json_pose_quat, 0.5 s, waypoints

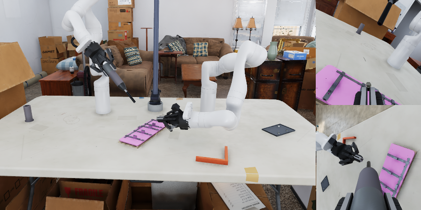R 376 -199 338, 30 64 -71, -5 -73 -68, 38. L 468 58 125, -42 -89 -17, -82 29 49, 2. Camera 1581 92 585, -94 -4 -33, -5 100 0
{"right": {"position": [0.376, -0.199, 0.338], "rotation": [0.359, -0.921, 0.077, -0.131], "gripper": 0.038}, "left": {"position": [0.468, 0.058, 0.125], "rotation": [0.614, 0.564, -0.518, 0.194], "gripper": 0.002}}

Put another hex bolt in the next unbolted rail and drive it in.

{"right": {"position": [0.376, -0.199, 0.339], "rotation": [0.361, -0.920, 0.077, -0.132], "gripper": 0.028}, "left": {"position": [0.466, -0.011, 0.126], "rotation": [0.604, 0.414, -0.584, 0.351], "gripper": 0.000}}
